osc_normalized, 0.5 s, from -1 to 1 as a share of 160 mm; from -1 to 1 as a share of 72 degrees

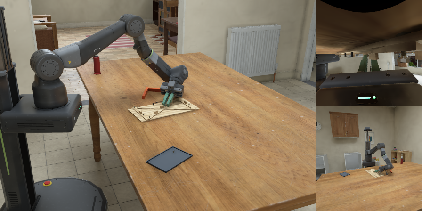R 583 89 788, -36 -84 -41, 93 -38 -3, 10. Base. Camera 490 -1420 1420, 3 92 -39, 100 -3 0

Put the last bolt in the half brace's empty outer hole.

[-0.001, -0.084, 0.208, 0.027, -0.009, 0.001, 0.82, 0.000, 0.000, 0.000]
